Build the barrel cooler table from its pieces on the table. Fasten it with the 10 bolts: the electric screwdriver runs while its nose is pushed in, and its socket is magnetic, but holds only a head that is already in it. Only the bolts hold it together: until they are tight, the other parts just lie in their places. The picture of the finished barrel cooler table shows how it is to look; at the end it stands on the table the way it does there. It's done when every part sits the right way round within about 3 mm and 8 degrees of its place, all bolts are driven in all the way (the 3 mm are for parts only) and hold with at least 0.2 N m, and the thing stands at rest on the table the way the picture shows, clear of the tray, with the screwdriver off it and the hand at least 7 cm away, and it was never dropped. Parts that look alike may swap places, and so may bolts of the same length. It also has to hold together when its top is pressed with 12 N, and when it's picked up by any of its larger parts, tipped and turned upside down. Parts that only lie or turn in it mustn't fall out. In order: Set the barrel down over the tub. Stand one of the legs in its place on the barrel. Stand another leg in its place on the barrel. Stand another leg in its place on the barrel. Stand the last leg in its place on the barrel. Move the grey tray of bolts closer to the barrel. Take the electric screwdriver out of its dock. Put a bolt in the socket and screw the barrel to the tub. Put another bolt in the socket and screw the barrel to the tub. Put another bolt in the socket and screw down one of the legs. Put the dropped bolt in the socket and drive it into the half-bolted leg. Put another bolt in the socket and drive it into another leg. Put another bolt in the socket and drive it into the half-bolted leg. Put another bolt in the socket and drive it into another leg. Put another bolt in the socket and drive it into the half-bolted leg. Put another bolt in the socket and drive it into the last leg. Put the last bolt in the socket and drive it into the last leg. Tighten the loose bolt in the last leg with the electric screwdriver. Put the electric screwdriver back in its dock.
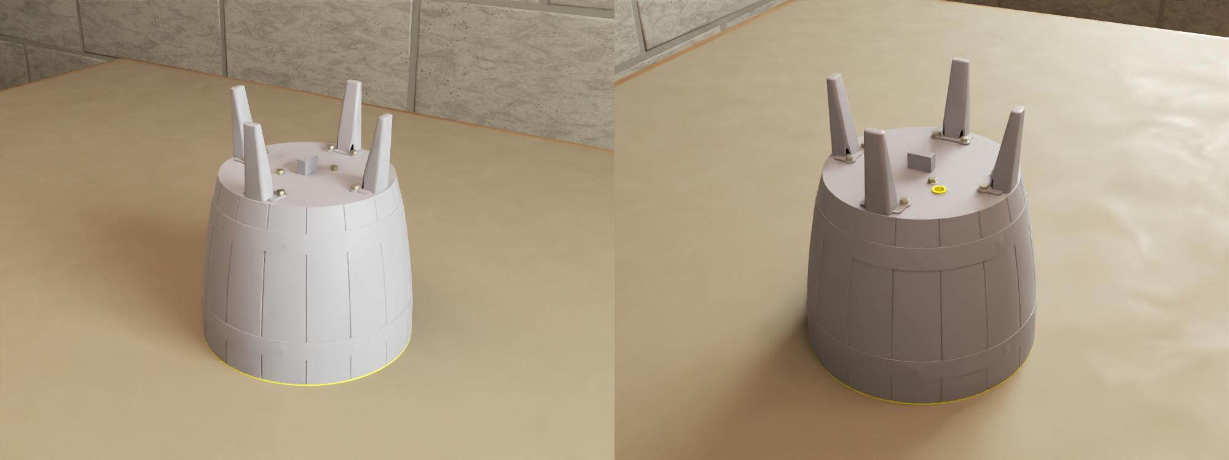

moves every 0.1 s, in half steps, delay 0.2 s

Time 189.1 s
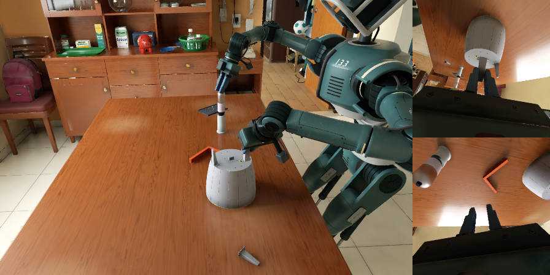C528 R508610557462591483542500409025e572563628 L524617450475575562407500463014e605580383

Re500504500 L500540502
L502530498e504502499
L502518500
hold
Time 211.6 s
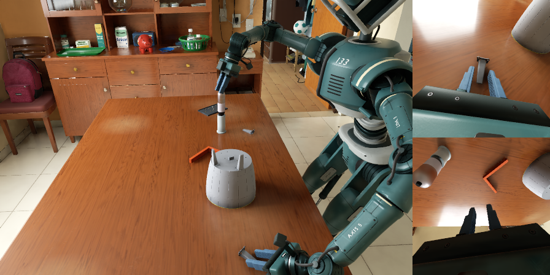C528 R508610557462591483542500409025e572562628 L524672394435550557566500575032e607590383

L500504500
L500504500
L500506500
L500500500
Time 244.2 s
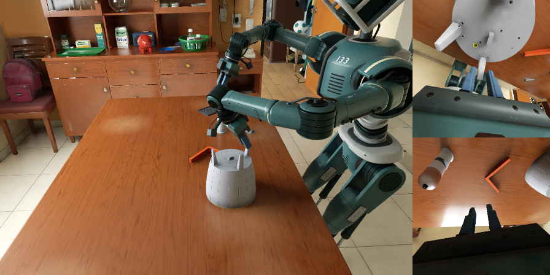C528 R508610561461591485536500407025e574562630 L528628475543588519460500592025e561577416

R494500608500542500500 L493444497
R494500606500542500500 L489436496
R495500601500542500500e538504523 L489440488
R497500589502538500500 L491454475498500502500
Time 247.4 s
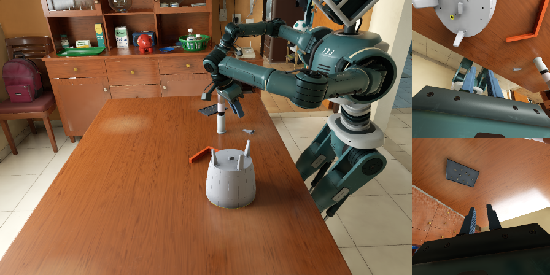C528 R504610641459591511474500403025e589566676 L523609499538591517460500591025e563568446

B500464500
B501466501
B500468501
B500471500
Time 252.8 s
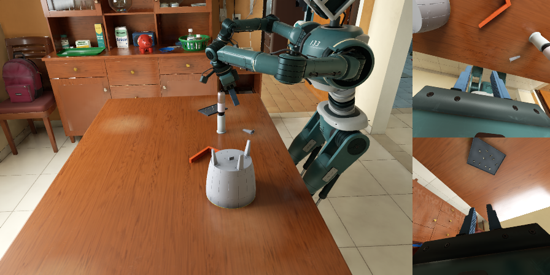C528 R503610670459591511474500403025e588566705 L524614533534594499503500600044e559564481

L505520525504556511500
L505524525506558511500
L506524527506558509500
L506522527506558509500
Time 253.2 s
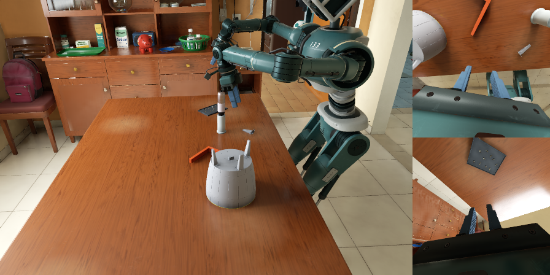C528 R503610670459591511474500403025e588567705 L526619538523597489544500590044e557565484

L506522527508558509500
L508522527510558508500
L508522529510558508500
L508520529510558506500
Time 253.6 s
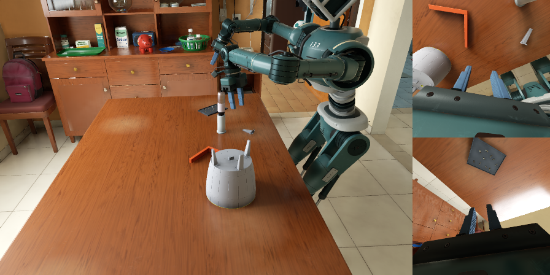C528 R503610670459591511474500403025e588567705 L527623544512598487577499563044e556567485

L508520529511556504500
L509522531513558503500e498510500
L509522531513558501500
L511524530511558502500
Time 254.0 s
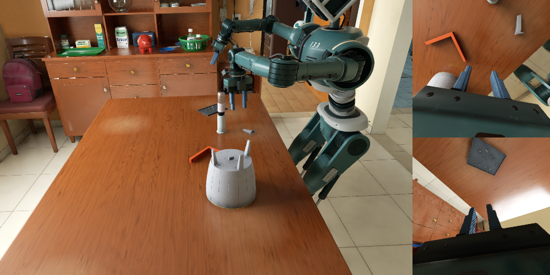C528 R503610670459591511474500403025e588567705 L529628550503600491597500526044e555570485

L513524530510558500500
L513522530508558500500
L511522530504558499500
L511522530502558500500
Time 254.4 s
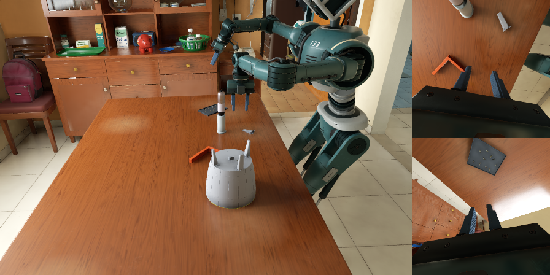C528 R503610670459591511474500403025e588566705 L531633557500600498599500483044e555573486

L512522528502558500500
L512520528500558500500
L512522528500560500500
L512524528500560500500
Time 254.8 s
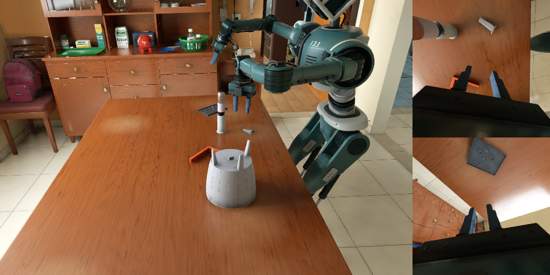C528 R503610670459591511474500403025e588566705 L533637562500600500585500448044e553575490

L512524526500558500500
L510522528500558500500
L511522530500560500500
L510522528500560500500e491504526
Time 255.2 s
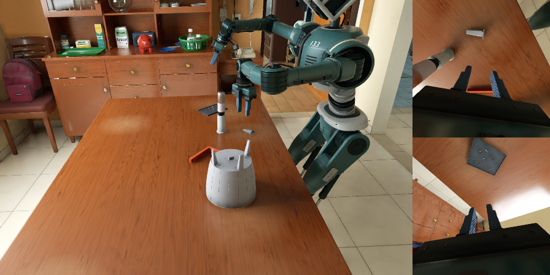C528 R503610670459591511474500403025e588566705 L536641568500600500555500417044e551578495

L512522528500558500500
L512520528500558500500
L512522528500560500500
L510524528500560500500
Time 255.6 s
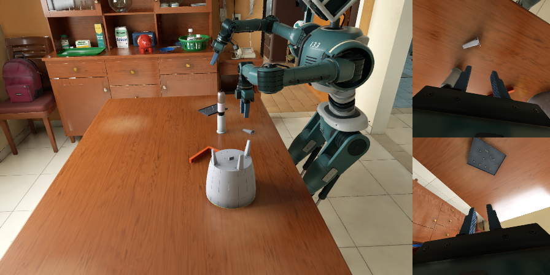C528 R503610670459591511474500403025e588567705 L538647575500600500510500401044e549580502

L510522528500560500500
L510520528500558500500
L510520528500558500500
L510522527500556500500
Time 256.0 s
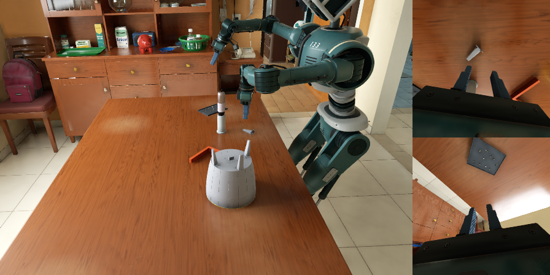C528 R503610670459591511474500403025e588567705 L540651580499600500472499404044e548582507

L510522527502554500500
L506526519502540500500
L504536509500524500500
L503534503500510500500
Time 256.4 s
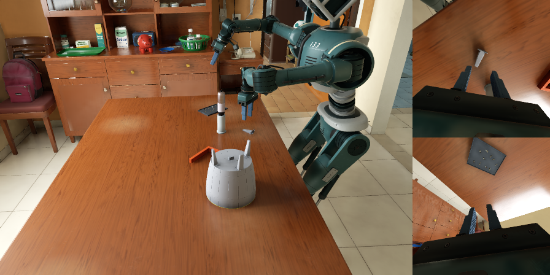C528 R503610670459591511474500403025e588567705 L543655586500600500436500423044e547584513

L500524502
L500512500
hold
hold
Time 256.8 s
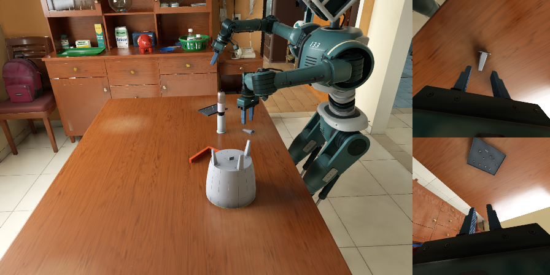C528 R503610670459591511474500403025e588567705 L543662587500600500428500431044e547588515

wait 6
L500502500
hold
hold
hold
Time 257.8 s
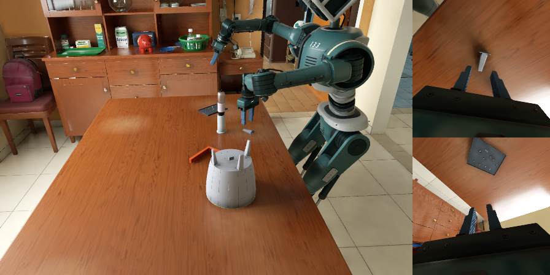C528 R503610670459591511474500403025e588567705 L543662587500600500428500431044e547588514

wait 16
L500502500500500500488
L500512500
L498522500
L498530502
L500534502
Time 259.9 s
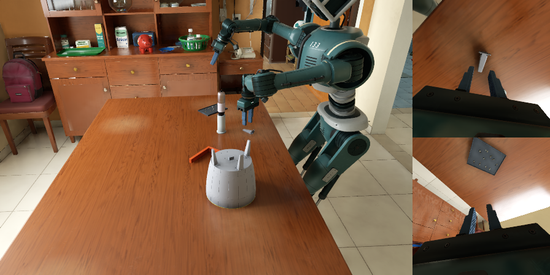C528 R503610670459591511474500403025e588567705 L543664587500600500428500431032e548589515

L500534500498500500500
L500530500
L500524502
L500518500
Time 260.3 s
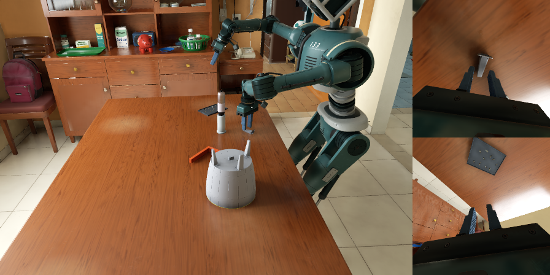C528 R503610670459591511474500403025e588567705 L543671587499600499428499431032e548592516

hold
hold
L500500500
hold
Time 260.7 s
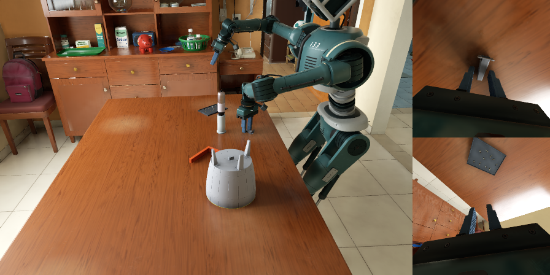C528 R503610670459591511474500403025e588567705 L543674588499600499428499431032e549594517

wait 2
L500502500
L500504500
L500504500
L500504500
hold
L500502500
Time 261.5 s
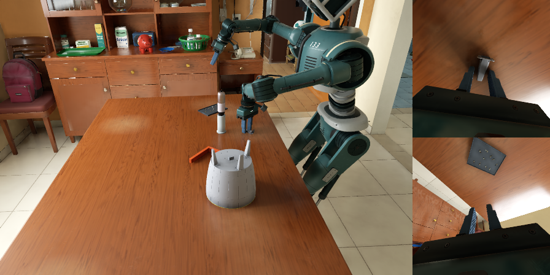C528 R503610670459591511474500403025e588567705 L543675588499600499428499431032e549595517

L500504500
hold
L500500500
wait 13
L498500500500500500468
hold
hold
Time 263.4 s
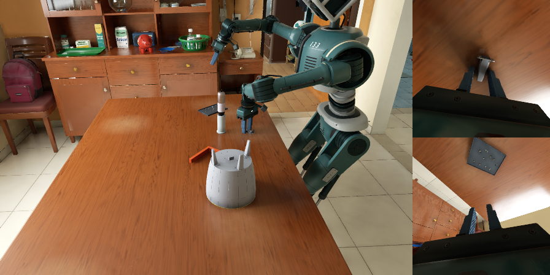C528 R503610670459591511474500403025e588567705 L543675588499600499428499431032e549595517

hold
hold
hold
hold
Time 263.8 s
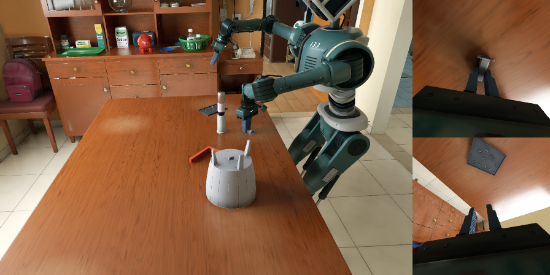C528 R503610670459591511474500403025e588567705 L543675588499600499428499431015e549595517

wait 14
L500498500
L502488500
L502474500
L500456500500494500500
L500442500500486500500
L502454498500468500500
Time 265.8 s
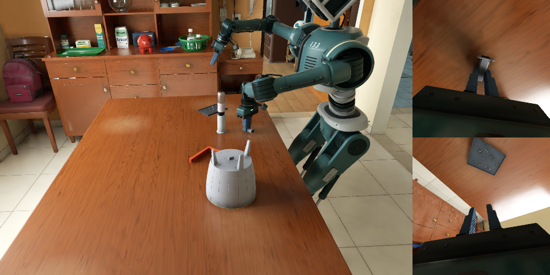C528 R503610670459591511474500403025e588567705 L543672588499600500428499431015e548593517

L501478496500450500500
L501496496500440498500
L501500494500438498500
L503500493500438500500
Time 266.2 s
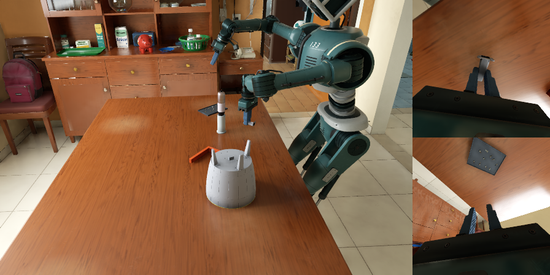C528 R503610670459591511474500403025e588567705 L543664587499600500445499416015e548589515

L503500493500438502500
L503500495500438500500
L501500496500438500500
L501500494500440500500
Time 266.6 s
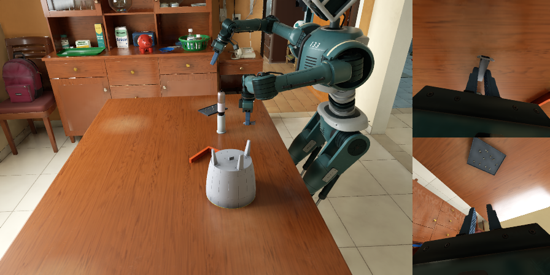C528 R503610670459591511474500403025e588567705 L544664586500600499493499400015e548591513

L501500494500440500500
L501500496500438500500
L501502496500438500500
L501502494500438500500
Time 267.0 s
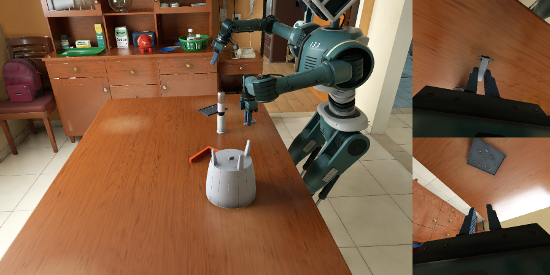C528 R503610670459591511474500403025e588567705 L544663585500600500531500405015e549592511

L503500493500438500500
L503500495500438500500
L502500498500438500500
L501500496500440500500
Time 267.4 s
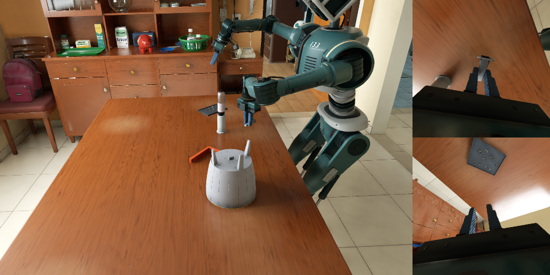C528 R503610670459591511474500403025e588567705 L544664583500600500570500429015e549594510

L501502496500444500500
L501516496500454500500
L502530498500468500500
L502538498500482500500
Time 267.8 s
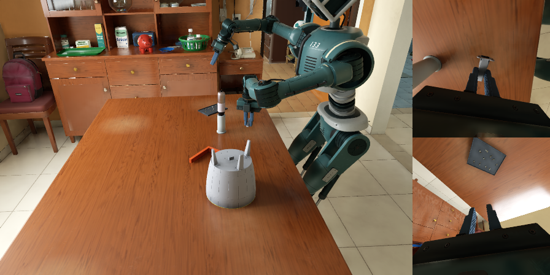C528 R503610670459591511474500403025e588567705 L544664582501600500594499465015e550597508

L502540500
L500532500500498502500
L500522502
hold
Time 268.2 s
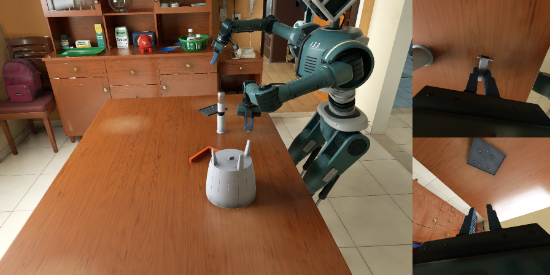C528 R503610670459591511474500403025e588567705 L545671582501600500598499480015e551601509

L500504500
hold
hold
hold
hold
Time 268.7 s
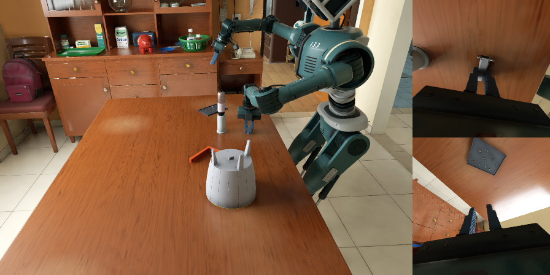C528 R503610670459591511474500403025e588567705 L545674582500600500598500480015e552602509

hold
L500502500
L500504500
L500504500
L500504500
L500504500
L500504500
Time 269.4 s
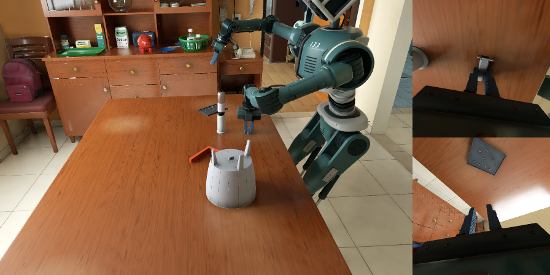C528 R503610670459591511474500403025e588567705 L545675582500600500598500480015e552603509

L500500500
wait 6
L500500500500500500515
hold
hold
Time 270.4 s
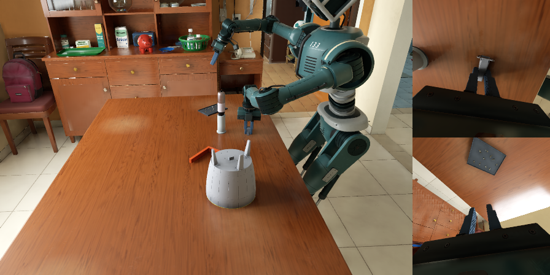C528 R503610670459591511474500403025e588567705 L545675582500600500598500480017e552603509

hold
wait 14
L500498500
L500492500
L500482500
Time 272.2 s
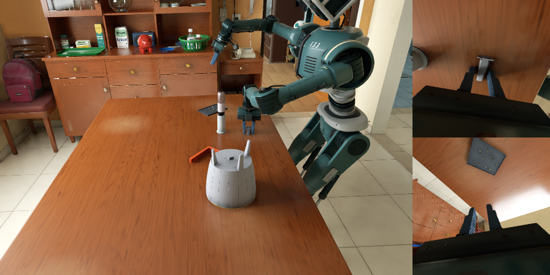C528 R503610670459591511474500403025e588567705 L545675582500600500598500480030e552603509

L500470500
L500460500
L500450500
L500440500500500500514
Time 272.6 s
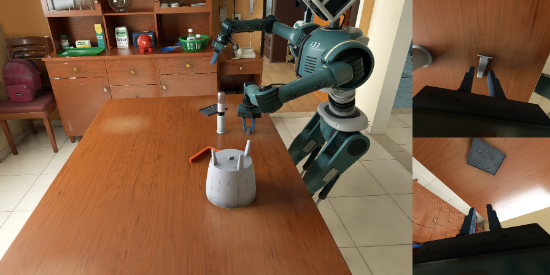C528 R503610670459591511474500403025e588567705 L545670582500600500598500480030e551601508

L500440498510500498500
L497448495525500495500
L498468490541500491500
L500488490553500489500
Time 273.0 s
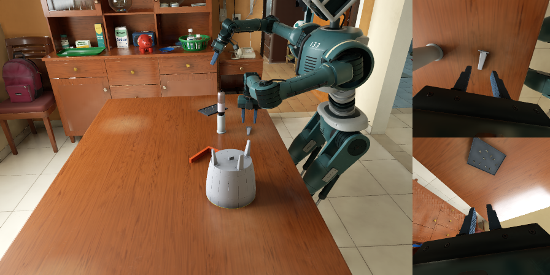C528 R503610670459591511474500403025e588567705 L544658582501600505598500480044e550596506

L498498490559500487500
L498500490561500487500
L497500488561500489500
L499498486561500489500
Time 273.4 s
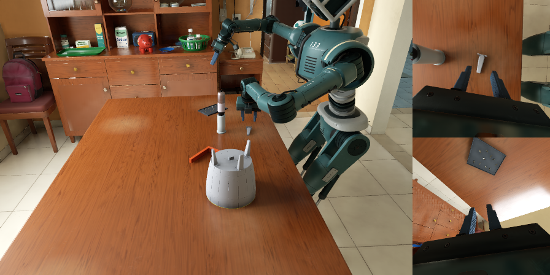C528 R503610670459591511474500403025e588567705 L544655580510588547598499480044e562603482

L497496486557500490500
L497496488553500491500
L499508494541500493500
L500526502525500495500
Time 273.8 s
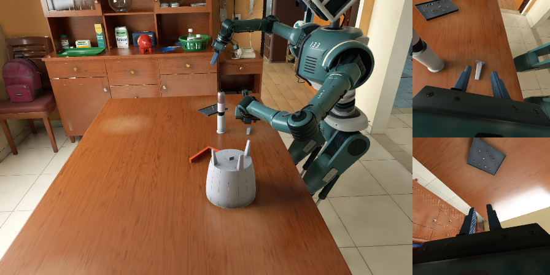C528 R503610670459591511474500403025e588567705 L544655577515564575598500480044e573610473

L502530508512500497500
L502522508
L501512506
hold
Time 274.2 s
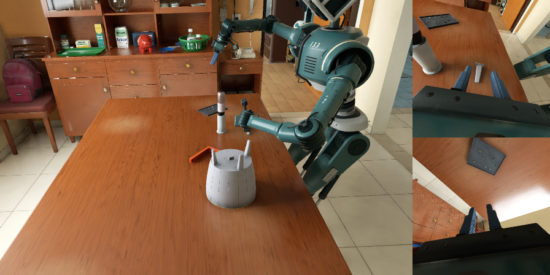C528 R503610670459591511474500403025e588567705 L544659577517550585598500480044e580618472

L500502500500500500500
hold
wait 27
L501504504500500500488
L502514508
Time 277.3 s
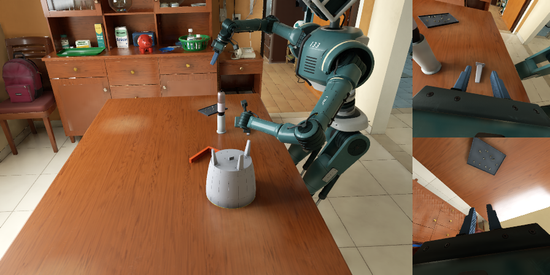C528 R503610670459591511474500403025e588567705 L544660578517550585598500480044e580619473

L503526514
L503534516
L503536516
L503534512
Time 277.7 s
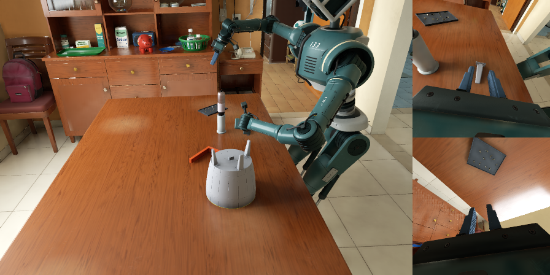C528 R503610670459591511474500403025e588567705 L544664580517550585598500480032e580621474

L502528510
L499522506
L501514504
hold
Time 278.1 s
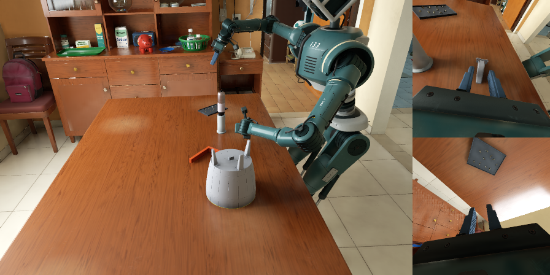C528 R503610670459591511474500403025e588567705 L545670582517550585598500480032e580624478

hold
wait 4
L500502500
L500504500
L500506500
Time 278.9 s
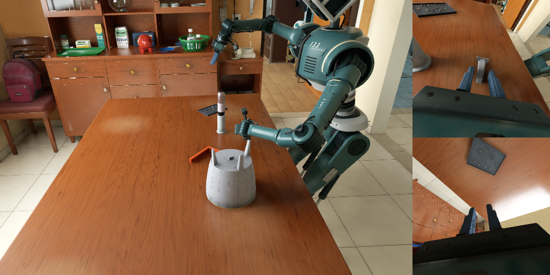C528 R503610670459591511474500403025e588567705 L545672582517550585598500480032e581625479

hold
L498504502
hold
L500504502
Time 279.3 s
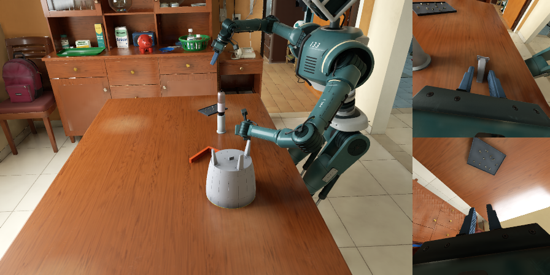C528 R503610670459591511474500403025e588567705 L545673582517550585598500480032e581626479

L500500500
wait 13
L500500500500500500468
hold
hold
hold
hold
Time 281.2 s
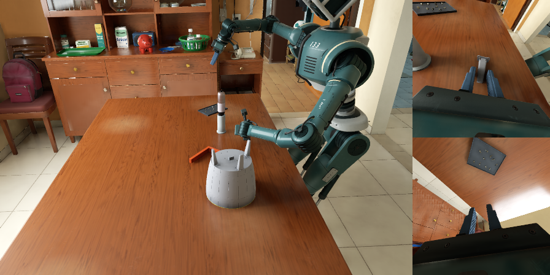C528 R503610670459591511474500403025e588567705 L545673582517550585598500480017e581626479

hold
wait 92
L500492500
L500478500
L497458497498496500500
